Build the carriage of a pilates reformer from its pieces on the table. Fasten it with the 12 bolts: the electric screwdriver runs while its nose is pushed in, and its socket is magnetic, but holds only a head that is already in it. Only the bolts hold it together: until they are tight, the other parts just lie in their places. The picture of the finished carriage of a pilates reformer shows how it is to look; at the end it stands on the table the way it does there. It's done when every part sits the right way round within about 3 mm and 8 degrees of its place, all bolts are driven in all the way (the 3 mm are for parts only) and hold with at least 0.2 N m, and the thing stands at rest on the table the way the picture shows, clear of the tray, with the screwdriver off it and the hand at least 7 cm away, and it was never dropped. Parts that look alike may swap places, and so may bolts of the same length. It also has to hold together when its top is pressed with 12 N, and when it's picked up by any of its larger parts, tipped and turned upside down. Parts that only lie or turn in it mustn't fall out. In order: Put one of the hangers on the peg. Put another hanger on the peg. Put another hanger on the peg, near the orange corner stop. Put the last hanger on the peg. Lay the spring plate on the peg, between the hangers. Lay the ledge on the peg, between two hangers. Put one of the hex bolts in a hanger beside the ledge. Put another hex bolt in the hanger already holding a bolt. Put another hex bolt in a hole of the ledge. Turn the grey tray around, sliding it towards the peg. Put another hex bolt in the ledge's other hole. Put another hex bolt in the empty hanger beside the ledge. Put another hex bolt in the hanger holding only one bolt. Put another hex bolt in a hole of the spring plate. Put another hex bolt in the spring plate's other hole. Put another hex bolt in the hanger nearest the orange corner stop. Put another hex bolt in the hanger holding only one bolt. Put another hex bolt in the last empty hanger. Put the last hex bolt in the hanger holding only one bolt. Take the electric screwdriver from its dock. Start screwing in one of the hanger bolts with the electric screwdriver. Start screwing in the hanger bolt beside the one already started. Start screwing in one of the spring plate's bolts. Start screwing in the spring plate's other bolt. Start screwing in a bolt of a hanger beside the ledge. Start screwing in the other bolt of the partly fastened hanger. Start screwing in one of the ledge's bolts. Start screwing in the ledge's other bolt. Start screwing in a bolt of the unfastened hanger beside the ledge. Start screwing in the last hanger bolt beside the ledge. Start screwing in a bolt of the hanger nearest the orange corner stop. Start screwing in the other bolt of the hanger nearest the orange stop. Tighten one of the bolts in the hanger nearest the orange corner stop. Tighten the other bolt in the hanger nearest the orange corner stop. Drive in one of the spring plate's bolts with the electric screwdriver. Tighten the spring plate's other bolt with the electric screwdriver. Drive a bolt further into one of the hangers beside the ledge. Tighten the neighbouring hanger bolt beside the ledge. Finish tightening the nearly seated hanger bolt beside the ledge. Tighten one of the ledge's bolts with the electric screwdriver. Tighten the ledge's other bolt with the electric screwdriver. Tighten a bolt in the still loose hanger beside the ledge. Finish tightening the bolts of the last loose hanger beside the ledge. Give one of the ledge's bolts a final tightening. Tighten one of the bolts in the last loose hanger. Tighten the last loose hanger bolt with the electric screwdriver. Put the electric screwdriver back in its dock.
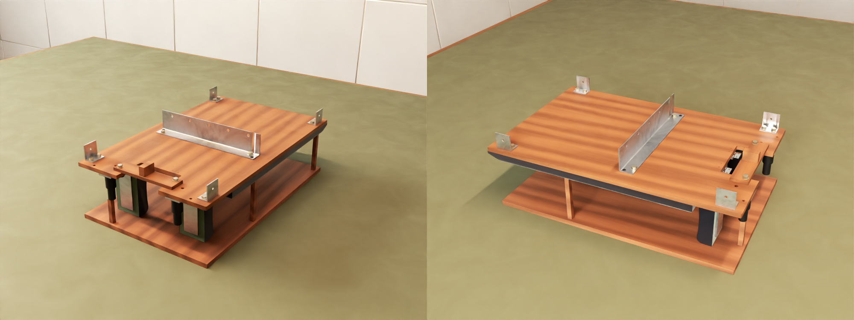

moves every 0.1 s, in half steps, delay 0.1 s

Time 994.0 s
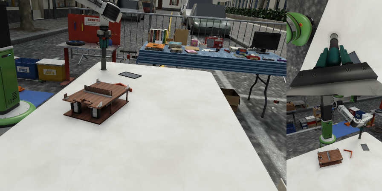C521 R431581702500600500582500557032e452513623

hold
hold
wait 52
R500494502
R500486502
R500474500
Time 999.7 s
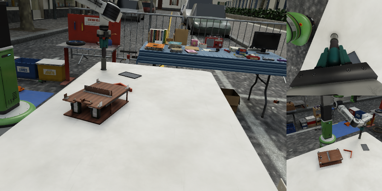C521 R431581702500600500582500557032e452512623

R498462498
R498452498
R500444500
R500438500e510474504
R500432500
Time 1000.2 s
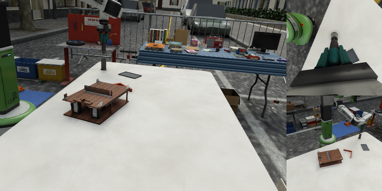C521 R431571702500600500582500557032e454507623

R500432500
R498436502
R498452500
R500468500
R500482500
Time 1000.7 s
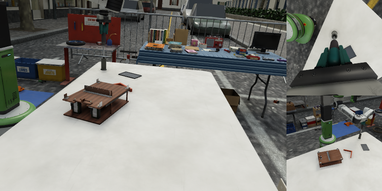C521 R430555702500600500582500557032e457499624

hold
hold
hold
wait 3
B500497500
B499486501
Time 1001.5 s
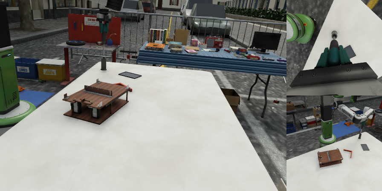C521 R430553702500600500582500557032e457498624

B498473502
B497465503
B497465503
B498472502
B499485501
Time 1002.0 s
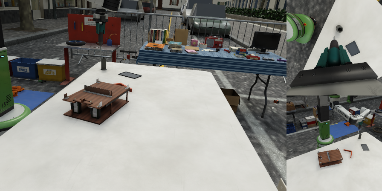C521 R426553688500600500582500557032e454498611

hold
hold
hold
hold
hold
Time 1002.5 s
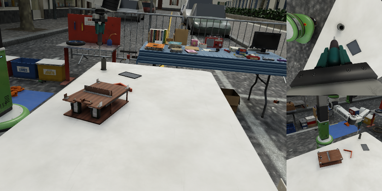C521 R426553686500600500582500558032e453498608

hold
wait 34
R501498496
R507498485500502500500
R514498466500504500500
R524498445500506500500
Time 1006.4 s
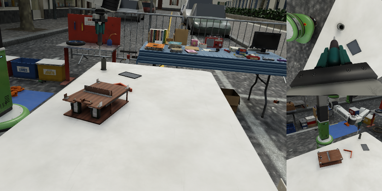C521 R426553685500600500582500557032e454498606

R530498432500508500500
R534500423500508500500
R534500419500508500500
R535498417498508500500
R535496417498510500500e475500408
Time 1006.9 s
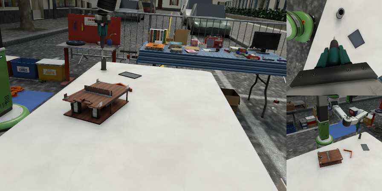C521 R434554666500600501586500551032e452498585

R536498419500510500500
R536498419500508500500
R536500419500508500500
R534500419500510500500
R533500416498510500500
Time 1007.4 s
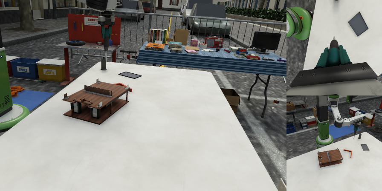C521 R443554646500600501589500545032e443497561

R533498416498508500500
R534498419500508500500
R536498419500510500500e450498438
R537498417500510500500
R535498417500508500500
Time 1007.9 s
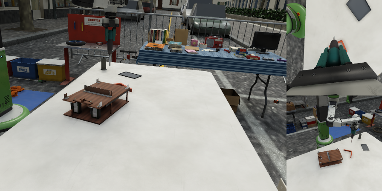C521 R453554621500600501593500536032e430494542

R535496415498508500500
R535496417498510500500
R537496417500510500500
R537496417500508500500
R535498415500508500500
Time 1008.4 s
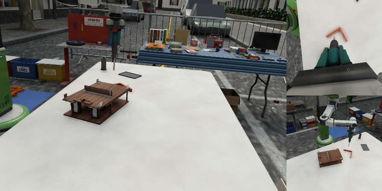C521 R462554601500600500596500529032e417492530

R535500415498510500500
R535500417498510500500e471502483
R536500419500508498500
R536500419500508498500
R535498417500510500500
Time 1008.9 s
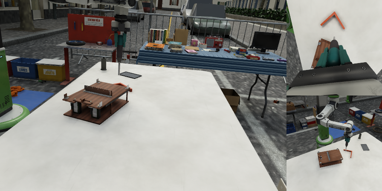C521 R473555575500600500598500520032e408491524

R536498419500510500500
R536498419498508500500
R534500423498508500500
R528498434500508500500
R520498453500506500500
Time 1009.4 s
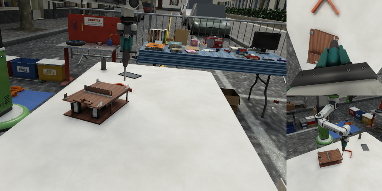C521 R481555555500600500599500513032e406490523

R513496472
hold
R500496498
hold
hold
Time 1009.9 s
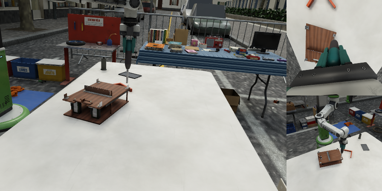C521 R485555546500600500600500509032e407489523

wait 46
R500498500
R508500501505500505500
R514502502508500512500
R519510497510500514500
R518516489510500514500
R512520490507500507500
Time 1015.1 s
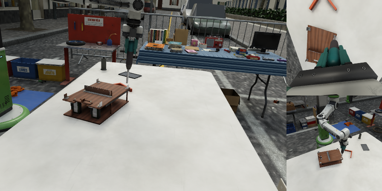C521 R487556546494600505599506509032e412490526

R505518497502500502500
R498512500
R498504500
R500502500
R500504500
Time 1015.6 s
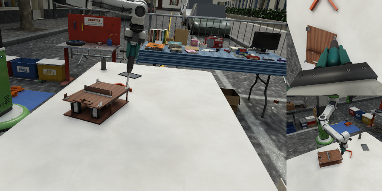C521 R489561545489599509599510510032e415493529

hold
hold
hold
hold
hold
